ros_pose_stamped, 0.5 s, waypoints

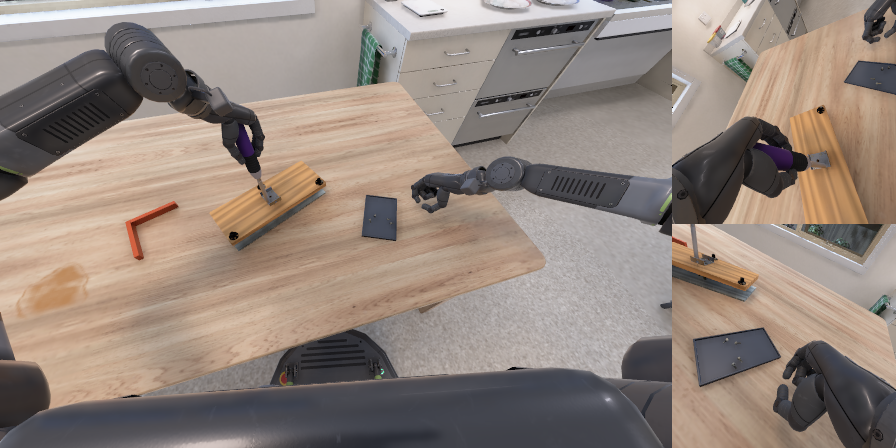R 482 -270 35, -13 28 -95, 87 48 2, 2, tips 17 35 106, 18 59 107, 6 43 74, -10 40 66, -22 39 60. L 524 168 206, -9 7 -99, -82 56 11, 23, tips 16 -27 124, 24 -66 125, 7 -64 124, -11 -43 56, -22 -42 51. Base. Head -3 53. Camera 108 -5 556, 53 -3 -85, -6 -100 0
right_pose: {position: {x: 0.4823, y: -0.2697, z: 0.0347}, orientation: {x: -0.500, y: -0.852, z: -0.089, w: 0.130}}
right_gripper: {position: 0.0016}
right_thumb: {thumb_x: 0.0175, thumb_y: 0.0345, thumb_z: 0.1064}
right_index: {index_x: 0.0183, index_y: 0.0590, index_z: 0.1074}
right_middle: {middle_x: 0.0061, middle_y: 0.0433, middle_z: 0.0743}
right_ring: {ring_x: -0.0096, ring_y: 0.0404, ring_z: 0.0664}
right_little: {little_x: -0.0216, little_y: 0.0394, little_z: 0.0599}
left_pose: {position: {x: 0.5242, y: 0.1678, z: 0.2058}, orientation: {x: 0.465, y: -0.883, z: -0.052, w: 0.024}}
left_gripper: {position: 0.0231}
left_thumb: {thumb_x: 0.0157, thumb_y: -0.0267, thumb_z: 0.1238}
left_index: {index_x: 0.0238, index_y: -0.0655, index_z: 0.1250}
left_middle: {middle_x: 0.0071, middle_y: -0.0641, middle_z: 0.1245}
left_ring: {ring_x: -0.0105, ring_y: -0.0432, ring_z: 0.0564}
left_little: {little_x: -0.0218, little_y: -0.0420, little_z: 0.0512}
base: {forward: 0.0000, left: 0.0000, turn_left: 0.000}
head: {pan: -0.059, tilt: 0.922}

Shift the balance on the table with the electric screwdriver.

right_pose: {position: {x: 0.4823, y: -0.2696, z: 0.0345}, orientation: {x: -0.500, y: -0.852, z: -0.089, w: 0.130}}
right_gripper: {position: 0.0012}
right_thumb: {thumb_x: 0.0175, thumb_y: 0.0346, thumb_z: 0.1064}
right_index: {index_x: 0.0181, index_y: 0.0591, index_z: 0.1073}
right_middle: {middle_x: 0.0061, middle_y: 0.0432, middle_z: 0.0743}
right_ring: {ring_x: -0.0097, ring_y: 0.0402, ring_z: 0.0657}
right_little: {little_x: -0.0215, little_y: 0.0394, little_z: 0.0595}
left_pose: {position: {x: 0.5363, y: 0.1742, z: 0.2068}, orientation: {x: 0.470, y: -0.881, z: -0.051, w: 0.015}}
left_gripper: {position: 0.0078}
left_thumb: {thumb_x: 0.0159, thumb_y: -0.0517, thumb_z: 0.1148}
left_index: {index_x: 0.0212, index_y: -0.0548, index_z: 0.1218}
left_middle: {middle_x: 0.0066, middle_y: -0.0571, middle_z: 0.1219}
left_ring: {ring_x: -0.0101, ring_y: -0.0428, ring_z: 0.0559}
left_little: {little_x: -0.0214, little_y: -0.0420, little_z: 0.0512}
base: {forward: 0.0000, left: 0.0001, turn_left: 0.000}
